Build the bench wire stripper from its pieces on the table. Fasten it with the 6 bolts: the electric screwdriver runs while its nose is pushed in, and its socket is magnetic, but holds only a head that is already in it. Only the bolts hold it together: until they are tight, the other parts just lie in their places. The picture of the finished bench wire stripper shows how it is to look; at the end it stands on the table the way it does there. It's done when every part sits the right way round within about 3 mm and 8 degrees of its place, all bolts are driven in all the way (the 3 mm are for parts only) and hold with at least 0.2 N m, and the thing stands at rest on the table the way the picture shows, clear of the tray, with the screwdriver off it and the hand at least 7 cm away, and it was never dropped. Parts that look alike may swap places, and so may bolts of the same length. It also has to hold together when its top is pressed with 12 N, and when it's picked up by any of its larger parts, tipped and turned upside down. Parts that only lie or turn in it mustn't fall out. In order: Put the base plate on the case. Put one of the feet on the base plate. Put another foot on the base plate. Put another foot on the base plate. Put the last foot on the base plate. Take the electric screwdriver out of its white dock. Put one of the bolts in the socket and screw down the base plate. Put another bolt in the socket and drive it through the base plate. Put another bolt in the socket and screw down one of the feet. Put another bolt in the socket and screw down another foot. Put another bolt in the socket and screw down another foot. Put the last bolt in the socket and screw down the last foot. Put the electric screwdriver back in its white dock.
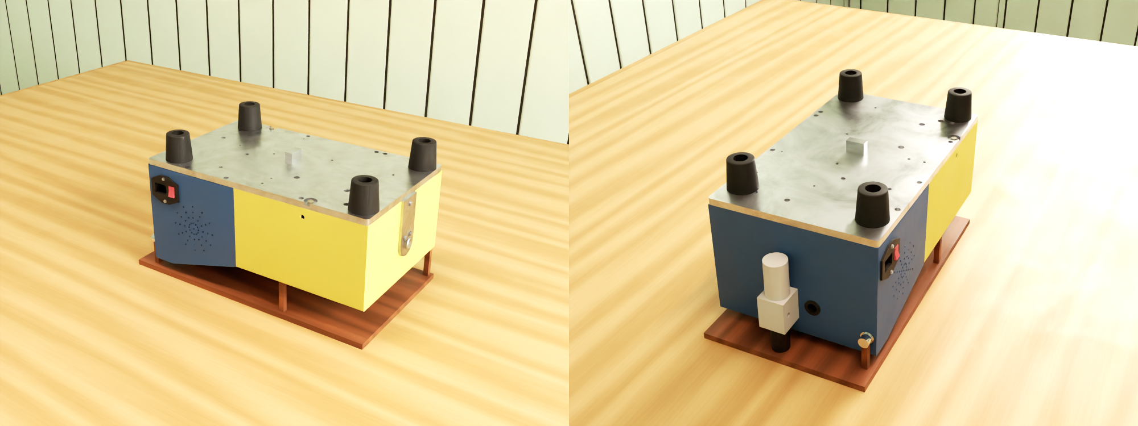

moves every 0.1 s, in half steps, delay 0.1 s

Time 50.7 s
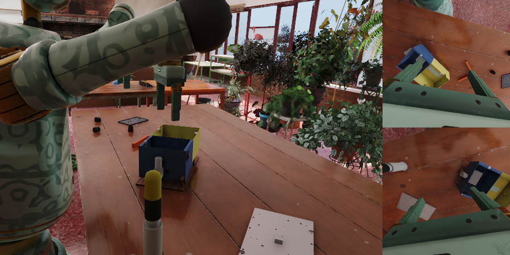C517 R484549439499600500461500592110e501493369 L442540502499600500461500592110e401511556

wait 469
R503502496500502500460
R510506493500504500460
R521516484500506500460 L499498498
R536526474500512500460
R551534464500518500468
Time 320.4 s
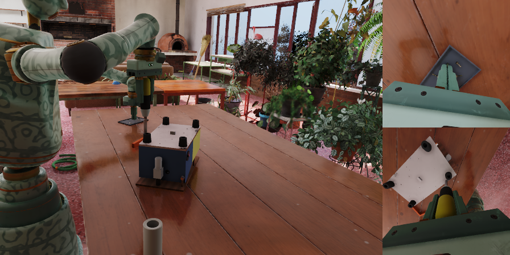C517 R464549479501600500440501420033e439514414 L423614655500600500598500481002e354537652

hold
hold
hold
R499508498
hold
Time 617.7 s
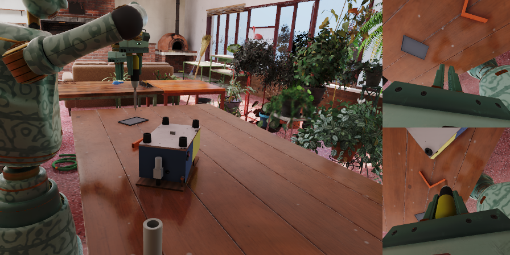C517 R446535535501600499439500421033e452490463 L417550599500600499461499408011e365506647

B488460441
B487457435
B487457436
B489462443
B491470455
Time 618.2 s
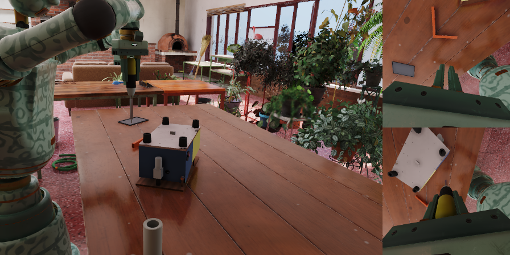C517 R450535491500600500424500435033e441490420 L434549559500600500443500418011e393506618

B495481472
hold
hold
hold
hold
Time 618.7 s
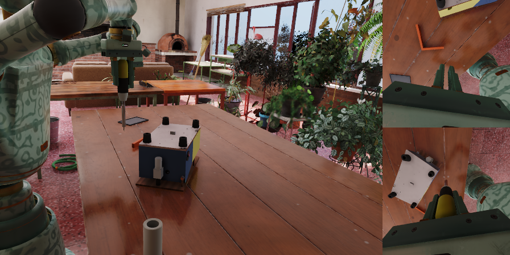C517 R448535472500600500418500442033e433490402 L439549542500600500436500423011e403506604

hold
hold
hold
L498498501
hold
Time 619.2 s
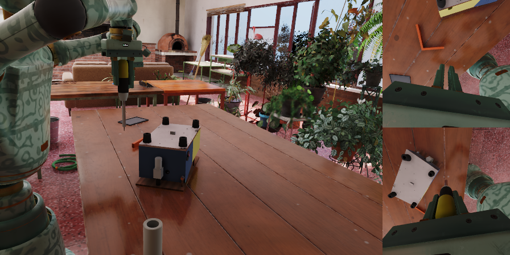C517 R448535472500600500418500442033e433490402 L439549542500600500436500423011e403506604

hold
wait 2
R503496501
R512494501
R526490502
R542484503
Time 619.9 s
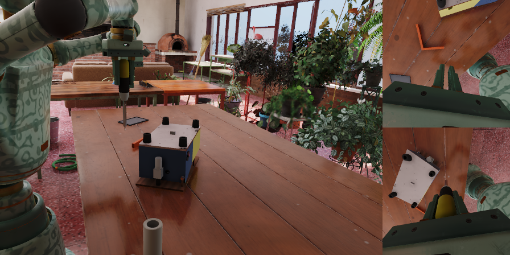C517 R449535472500600500418500442033e433490403 L439549542500600500436500423011e403506604

R555484505
R557488506
R550496506
R536504504
R521510501
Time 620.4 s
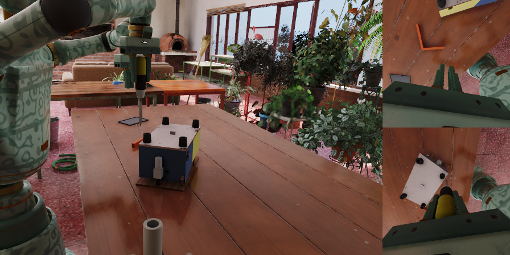C517 R462532474500600500418500442033e434489408 L439549542500600500436500423011e403506604

R509512500
R502508499
hold
hold
hold
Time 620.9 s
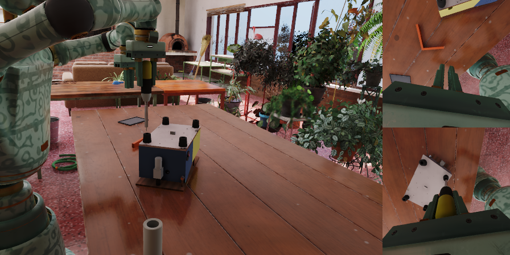C517 R466535474501600500418500442033e435490409 L439549542500600500436500423011e403506604

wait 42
R499500498
R501504497
R503508496
R502510499
R500510500
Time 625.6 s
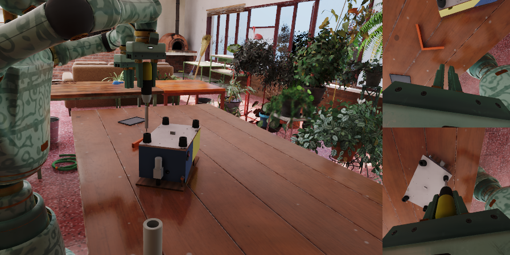C517 R466537473500600500418500442033e435491409 L439549542500600500436500423011e403506604

R498508501
R498508501
R498508501
R499506498
R499504498
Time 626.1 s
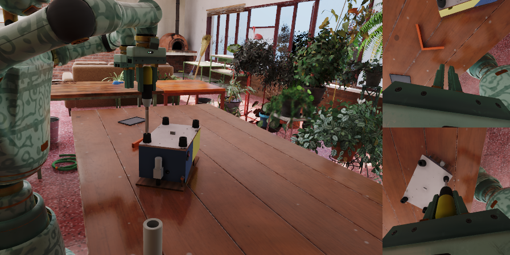C517 R466540474501600500418500442033e436493408 L439549542500600500436500423011e403506604

R497504499
R498504501
R498504501
R498504501
R498496501
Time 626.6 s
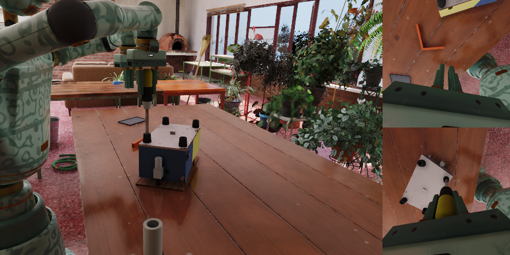C517 R466541474501600500418500442033e436494408 L439549542500600500436500423011e403506604

hold
R499498498
hold
hold
R498496501
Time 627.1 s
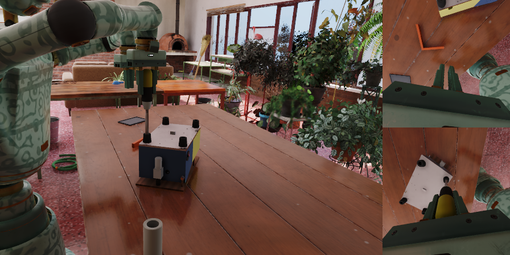C517 R466542473501600500418500442033e436494408 L439549542500600500436500423011e403506604

hold
hold
hold
hold
R499496498
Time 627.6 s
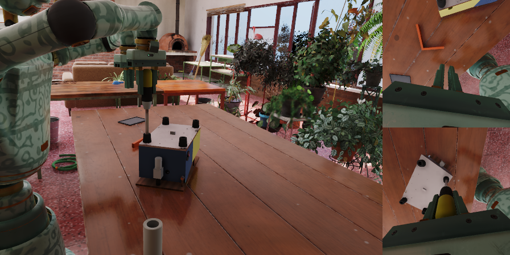C517 R466541474501600500418500442033e436494408 L439549542500600500436500423011e403506604

hold
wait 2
R498498501
R498500501
R498502501
R499502498
